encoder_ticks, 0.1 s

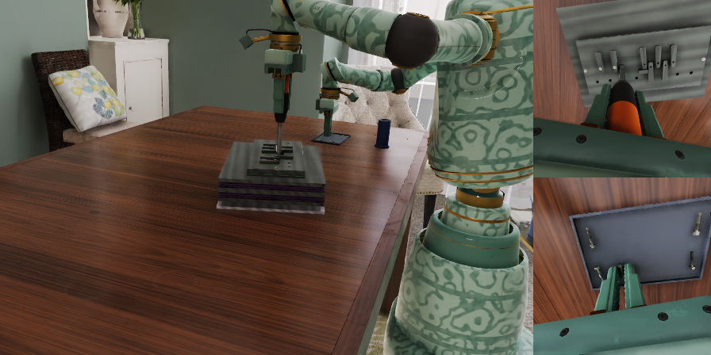R joints 59 35 -57 100 101 -125 -88, 501 -190 15, 0 0 -100, -6 100 0, 9. L joints 98 77 -75 105 136 -125 72, 457 433 205, 0 0 -100, 0 -100 0, 30. Torso joints 241. Base. Camera 107 1447 391, 33 -89 -31, -93 -36 4
2723,2444,1404,3189,3192,624,1051,9,3164,2925,1190,3241,3591,626,2863,30,241,0,0,2048

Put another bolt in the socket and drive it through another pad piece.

2725,2442,1403,3188,3193,623,1052,9,3161,2924,1188,3240,3586,629,2862,0,241,0,0,2048
